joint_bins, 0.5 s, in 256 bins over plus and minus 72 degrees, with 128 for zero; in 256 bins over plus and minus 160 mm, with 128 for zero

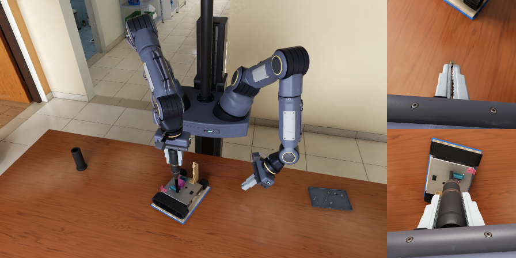R joints -32 46 -6 81 -15 64 35, 495 3 228, 0 1 -100, 0 -100 -1, 32. L joints 13 45 -26 110 57 46 23, 406 255 58, 16 -59 -79, -97 -25 0, 2. Torso joints 534. Base. Camera 1143 244 915, -76 -20 -62, -24 97 -1

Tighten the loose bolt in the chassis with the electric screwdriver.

127 121 128 129 128 134 127 0 128 128 128 128 128 128 128 1 128 128 128 128
